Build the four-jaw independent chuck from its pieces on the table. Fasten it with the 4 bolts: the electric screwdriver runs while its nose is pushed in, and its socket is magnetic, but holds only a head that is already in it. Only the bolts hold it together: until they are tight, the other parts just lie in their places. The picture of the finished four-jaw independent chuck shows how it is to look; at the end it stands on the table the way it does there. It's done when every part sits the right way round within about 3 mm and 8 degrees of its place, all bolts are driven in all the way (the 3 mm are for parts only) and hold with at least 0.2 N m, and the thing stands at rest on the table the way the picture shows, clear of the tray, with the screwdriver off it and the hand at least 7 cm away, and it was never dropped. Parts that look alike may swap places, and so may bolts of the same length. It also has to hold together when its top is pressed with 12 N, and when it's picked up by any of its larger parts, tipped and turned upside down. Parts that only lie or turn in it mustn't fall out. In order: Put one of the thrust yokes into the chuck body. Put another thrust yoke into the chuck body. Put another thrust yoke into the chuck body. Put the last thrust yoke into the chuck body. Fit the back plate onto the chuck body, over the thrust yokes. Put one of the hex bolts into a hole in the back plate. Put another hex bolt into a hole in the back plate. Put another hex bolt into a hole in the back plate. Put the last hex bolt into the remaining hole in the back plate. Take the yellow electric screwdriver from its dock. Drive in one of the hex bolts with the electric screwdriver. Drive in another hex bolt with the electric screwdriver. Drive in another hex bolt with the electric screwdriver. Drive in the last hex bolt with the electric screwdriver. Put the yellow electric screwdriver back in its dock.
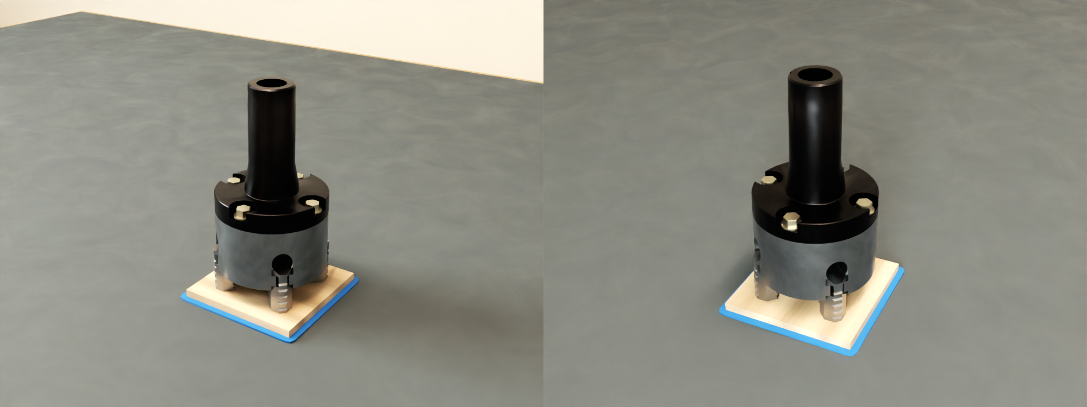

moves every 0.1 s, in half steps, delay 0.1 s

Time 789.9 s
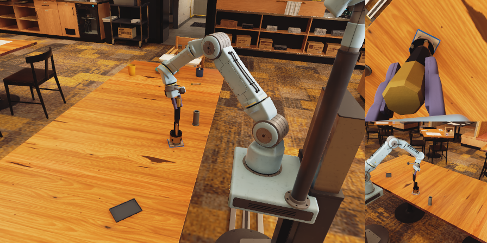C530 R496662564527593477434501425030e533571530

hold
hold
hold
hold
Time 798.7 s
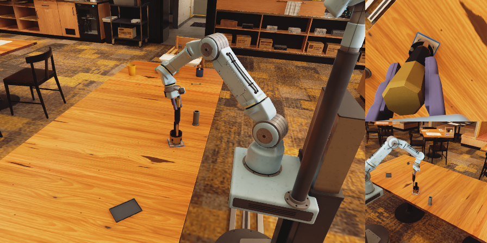C530 R495663563528593475434499425030e531572529

hold
R500510496
hold
hold
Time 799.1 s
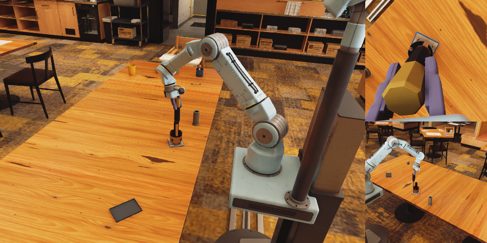C530 R495663563527593475434499425030e531572529

R505512498
hold
hold
hold
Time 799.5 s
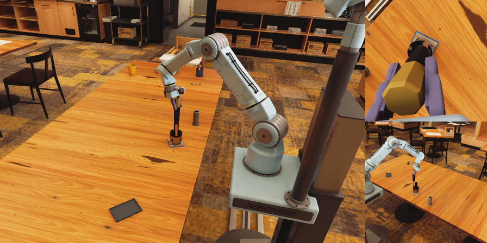C530 R495663563527593475434499425030e531572529

hold
hold
hold
Re489504494
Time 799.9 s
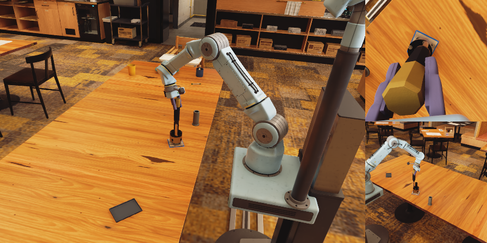C530 R495663564527593476434500425030e532572529

hold
hold
hold
hold
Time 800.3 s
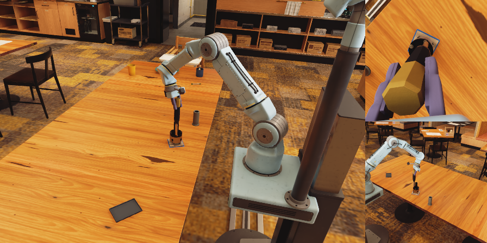C530 R496663564527593477434500425030e531572528

hold
hold
hold
hold
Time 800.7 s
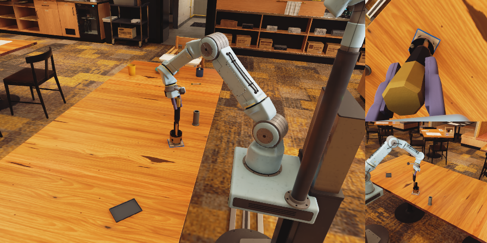C530 R496663564527593477434501425030e531571528

hold
hold
hold
hold
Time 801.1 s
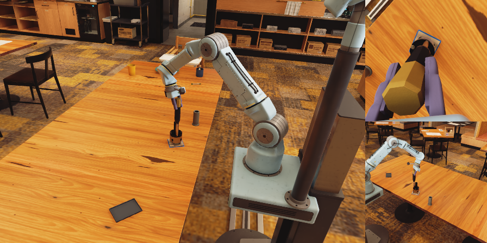C530 R496663564528593476434501425030e531572528

hold
hold
hold
hold
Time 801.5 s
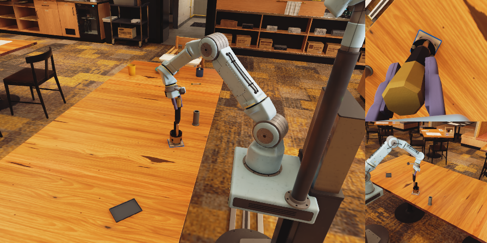C530 R496663564529593476434502425030e531572528

hold
hold
hold
R500512496
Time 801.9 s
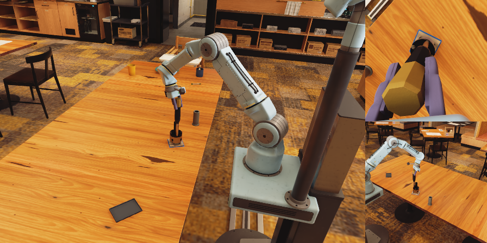C530 R496663564528593476434501425030e531572528

hold
hold
hold
hold
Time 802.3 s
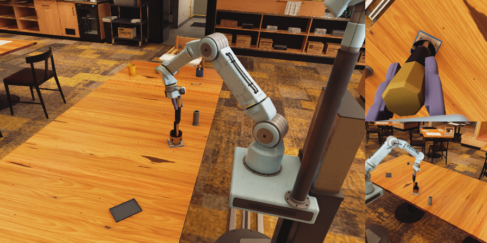C530 R496663563529593476434501425030e531572528

hold
R504510500
hold
hold
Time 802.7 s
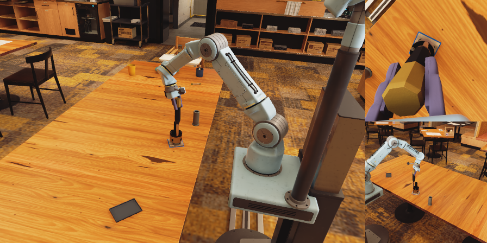C530 R496663563528592475434500425030e530572528

hold
hold
hold
hold
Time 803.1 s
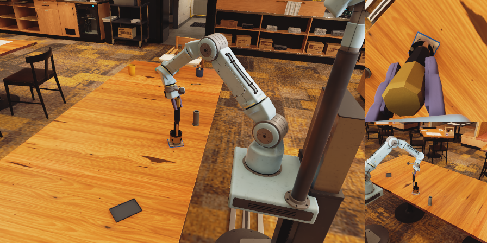C530 R495663563528593475434499425030e530572528

hold
hold
R498502499
R506494502
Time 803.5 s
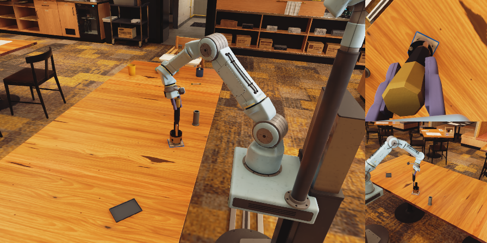C530 R495663563527593475434499425030e531572528

R503488497
R499486497
R500482500
R500482500
